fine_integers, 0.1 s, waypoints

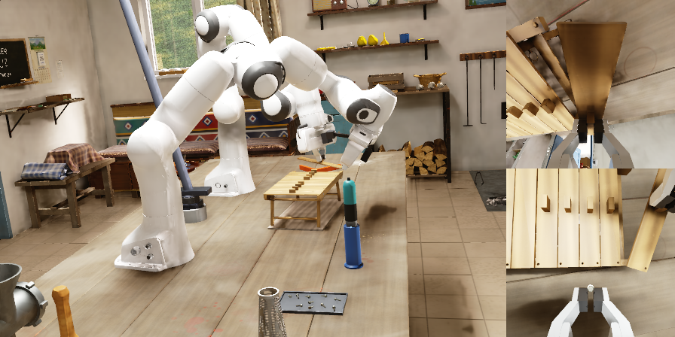R 524 90 150, -51 13 -85, 13 99 7, 6. L 426 195 158, 16 -10 -98, 41 91 -2, 7. Camera 720 -1784 579, -26 94 -22, 97 24 -9
52437,8955,15011,-1471,-25872,-1457,614,42643,19456,15750,6158,28930,-908,680

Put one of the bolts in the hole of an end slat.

52466,8991,14973,-1473,-25878,-1409,15,42254,18890,15746,4941,28773,-615,0
